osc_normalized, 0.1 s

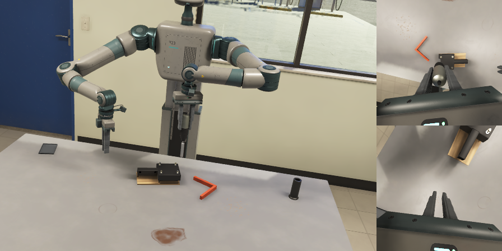R 537 -269 146, 0 0 -100, 83 56 0, 19. L 497 93 306, 0 0 -100, 41 -91 0, 37. Camera 2166 275 1020, -92 -9 -39, -14 99 10

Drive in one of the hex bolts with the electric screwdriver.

[0.000, 0.000, 0.000, 0.000, 0.000, 0.000, 0.72, 0.009, -0.116, -0.031, 0.000, 0.000, 0.000, 0.85]
